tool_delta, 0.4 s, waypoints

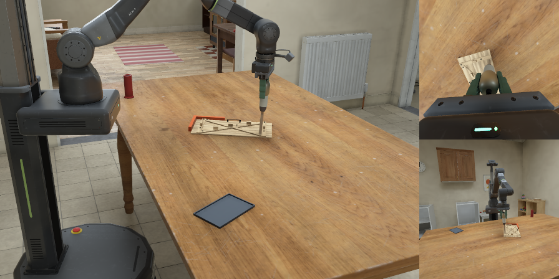R 199 482 1564, 1 100 5, -32 5 -95, 34. Base. Camera 1420, 0 39 92, 100 0 0

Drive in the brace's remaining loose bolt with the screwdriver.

R492496503496506500467 B500500500
